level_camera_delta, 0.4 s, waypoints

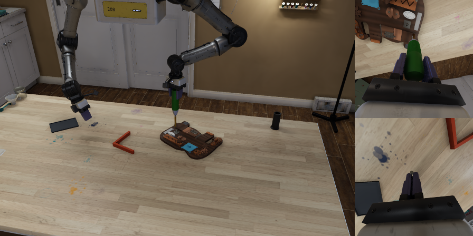R -480 916 1460, 35 93 -9, 62 -31 -72, 2. L -13 803 1497, -1 100 -1, -77 0 64, 37. Base. Camera 1780, 0 53 85, 100 0 0

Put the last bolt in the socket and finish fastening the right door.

R593502475526513476499 L500504500500500500463
